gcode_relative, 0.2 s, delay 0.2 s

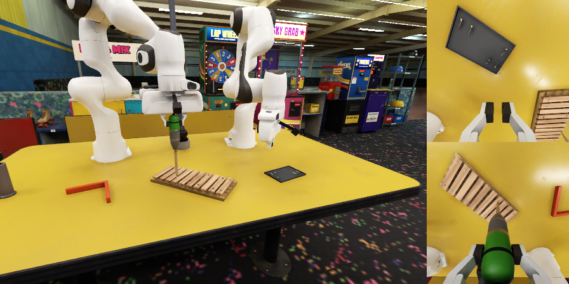R 434 -88 243, -2 1 -100, 0 -100 -1, 36. L 452 291 135, 2 1 -100, 68 -73 1, 11. Camera 1155 -175 401, -91 29 -30, 30 95 1

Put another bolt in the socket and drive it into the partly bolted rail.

T1 G91 G1 X0.0 Y0.0 Z0.0 A0.0 B0.0 C0.0 S0.1
T2 G91 G1 X-1.2 Y5.3 Z-22.1 A0.1 B-0.1 C-12.6 S11.0
